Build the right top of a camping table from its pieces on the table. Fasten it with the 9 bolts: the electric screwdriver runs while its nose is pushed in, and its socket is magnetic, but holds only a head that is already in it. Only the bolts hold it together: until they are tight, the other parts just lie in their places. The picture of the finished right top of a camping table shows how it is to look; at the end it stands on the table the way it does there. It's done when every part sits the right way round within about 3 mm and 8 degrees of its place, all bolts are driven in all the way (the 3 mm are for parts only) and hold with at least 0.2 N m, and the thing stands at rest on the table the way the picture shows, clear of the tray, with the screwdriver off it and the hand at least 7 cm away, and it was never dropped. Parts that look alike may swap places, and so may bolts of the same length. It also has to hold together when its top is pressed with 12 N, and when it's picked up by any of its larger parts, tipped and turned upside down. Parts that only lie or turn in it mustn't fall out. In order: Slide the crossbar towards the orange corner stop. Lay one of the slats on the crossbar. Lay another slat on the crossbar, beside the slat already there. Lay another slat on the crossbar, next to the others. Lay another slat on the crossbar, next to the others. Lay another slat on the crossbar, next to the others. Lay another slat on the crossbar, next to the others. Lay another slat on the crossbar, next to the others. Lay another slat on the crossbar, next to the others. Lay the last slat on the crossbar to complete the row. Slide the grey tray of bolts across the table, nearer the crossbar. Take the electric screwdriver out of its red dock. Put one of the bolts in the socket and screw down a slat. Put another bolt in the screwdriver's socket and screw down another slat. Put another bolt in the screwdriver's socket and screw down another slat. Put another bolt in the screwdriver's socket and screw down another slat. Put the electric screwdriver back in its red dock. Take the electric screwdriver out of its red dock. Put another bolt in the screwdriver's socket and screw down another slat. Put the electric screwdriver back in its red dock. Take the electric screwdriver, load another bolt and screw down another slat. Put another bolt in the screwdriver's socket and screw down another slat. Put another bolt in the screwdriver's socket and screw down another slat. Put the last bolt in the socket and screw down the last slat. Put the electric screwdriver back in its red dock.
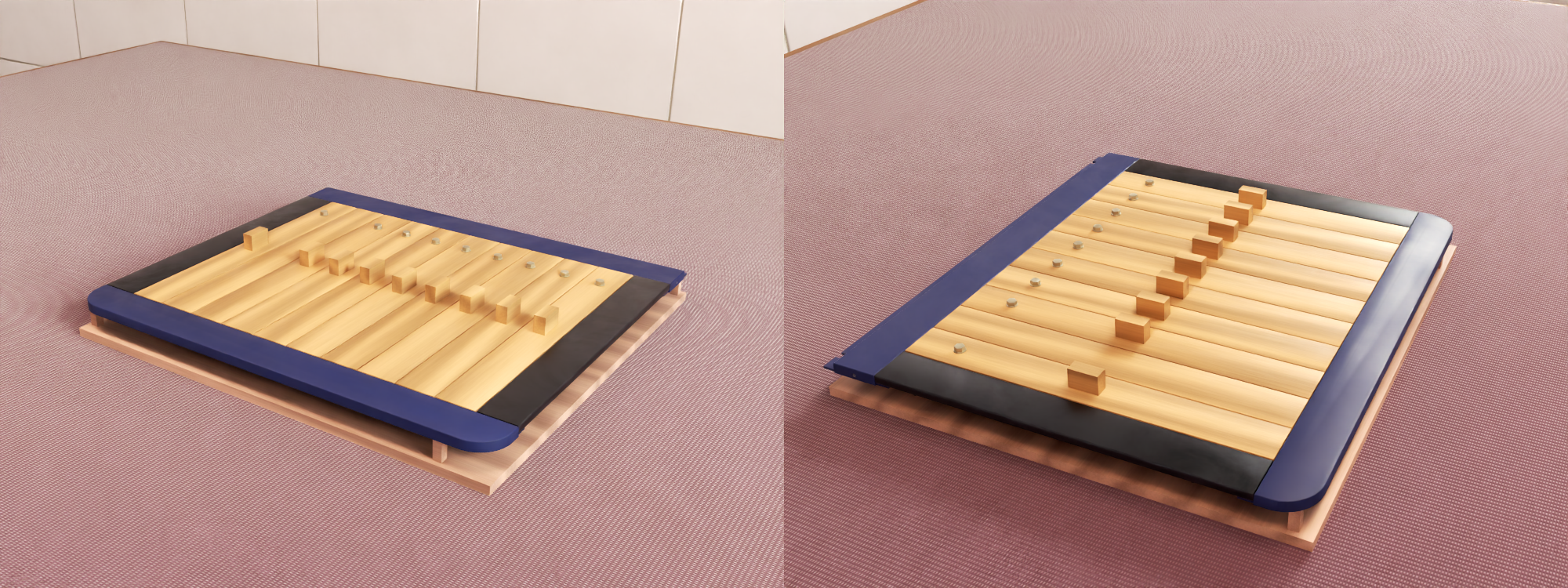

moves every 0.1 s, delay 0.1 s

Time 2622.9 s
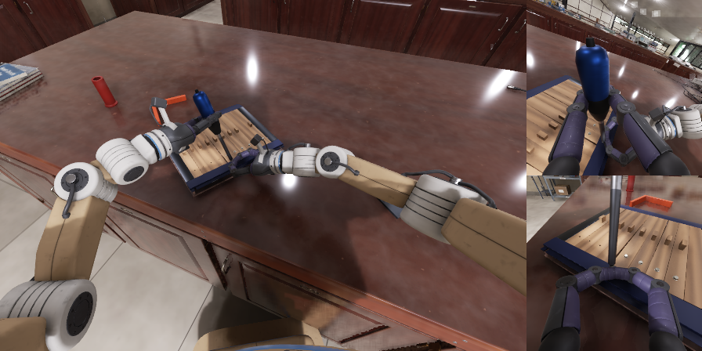C550 R478630369418540541544499590000t500496630i500504630e571585301 L469593372565512575573460444015t500492650i500460657e422600267 E492550

Lt502449456i498567481
Lt502448455i498567481
Lt502449456i498567481
Lt502448455i498567481
Lt502449456i498567481
Lt502448455i498567481
Lt502449456i498567481
Lt502449455i498567481
Lt502449456i498567481
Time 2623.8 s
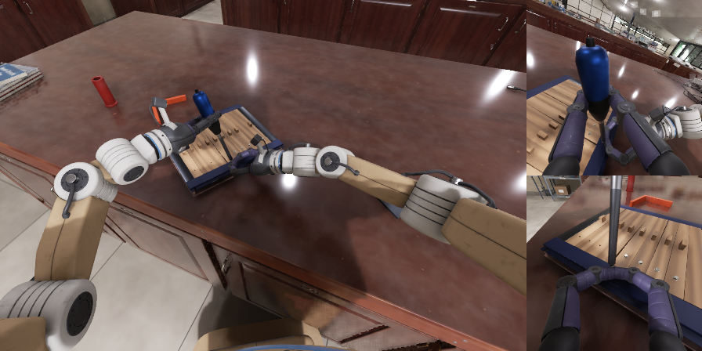C550 R478630369418540541544499590000t500496630i500504630e571585301 L469593372565512575573460444015t500491650i500460657e422600267 E492550

Lt502449455i498567481
Lt502450457i498567481
Lt502449455i498567481
Lt502450457i498567481
Lt502449456i498567481
Lt502450457i498567481
Lt502449456i498567481
Lt502450457i498567481
Lt502449456i498567481
Lt502450457i498567481
Lt502449456i498567481
Lt502450457i498567481
Lt502449456i498567481
Lt502450458i498567481
Lt502449456i498567481
Lt502450458i498567481
Lt502449456i498567481
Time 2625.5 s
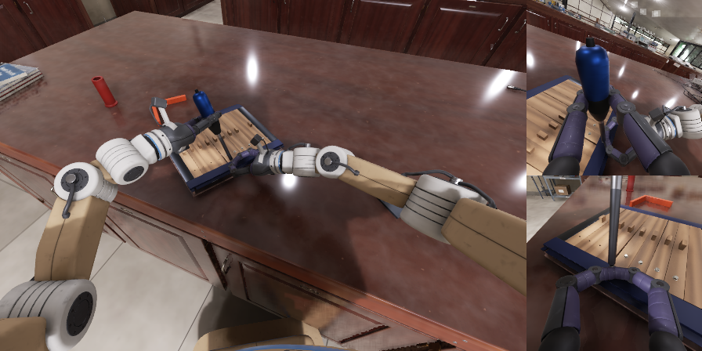C550 R478630369418540541544499590000t500496630i500504630e571585301 L469593372565512575573460444015t500492650i500460657e422600267 E492550

Lt502450458i498567481
Lt502449456i498567481
Lt502450458i498567481
Lt502449456i498567481
Lt502450458i498567481
Lt502449456i498567481
Lt502450458i498567481
Lt502449456i498567481
Lt502450458i498567481
Lt502449456i498567481
Lt502450458i498567481
Lt502449456i498567481
Lt502450458i498567481
Lt502449457i498567481
Lt502450458i498567481
Lt502449457i498567481
Lt502450458i498567481
Lt502449456i498567481
Lt502450458i498567481
Lt502449456i498567481
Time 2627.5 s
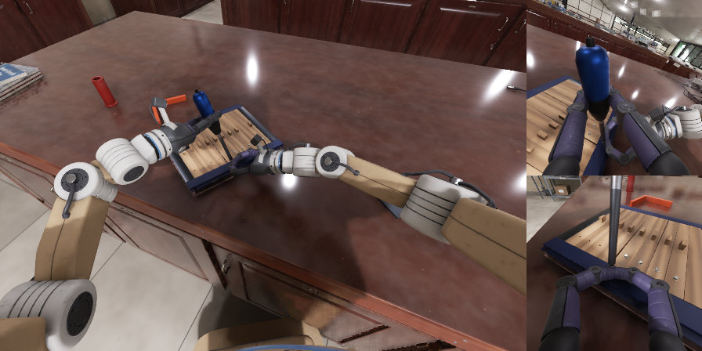C550 R478630369418540541544499590000t500496630i500504630e571585301 L469593372565512575573460444015t500492650i500460657e422600267 E492550

Lt502450458i498567481
L500498498t502449456i498567481
Lt502450458i498567481
L500499498t502449456i498567481
Lt502450458i498567481
Lt502449457i498567481
L501498499t502450458i498567481
Lt502449456i498567481
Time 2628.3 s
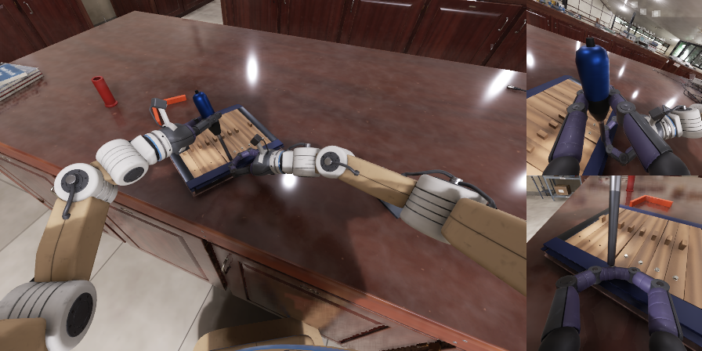C550 R478630369418540541544499590000t500496630i500504630e571585301 L469593372565512575573460444015t500492650i500460657e422600267 E492550

Lt502450458i498567481
Lt502449456i498567481
Lt502450458i498567481
Lt502449456i498567481
Lt502450458i498567481
Lt502449456i498567481
Lt502450458i498567481
Lt502449456i498567481
Lt502450458i498567481
Lt502449456i498567481
Lt502450458i498567481
Lt502449456i498567481
Lt502450458i498567481
Lt502449456i498567481
Lt502450458i498567481
Lt502449457i498567481
Lt502450458i498567481
Lt502449457i498567481
